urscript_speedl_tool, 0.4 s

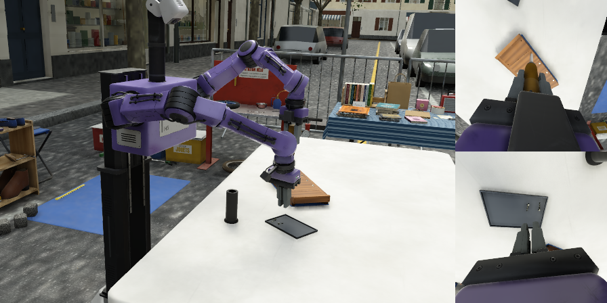R 204 557 1347, 9 99 15, -81 -2 59, 10. L 248 400 1560, 0 100 0, -79 0 61, 30. Base. Camera 1392, 1 28 96, 100 -3 0

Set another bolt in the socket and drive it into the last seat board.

speedl(in_tool([0.015, -0.011, 0.057, 0.12, 0.21, 0.60]), a=5) # right
rq_move(228) # right
speedl(in_tool([0.000, 0.000, 0.000, 0.00, 0.00, 0.00]), a=5) # left
rq_move(255) # left
set_base([0.000, 0.000, 0.000])
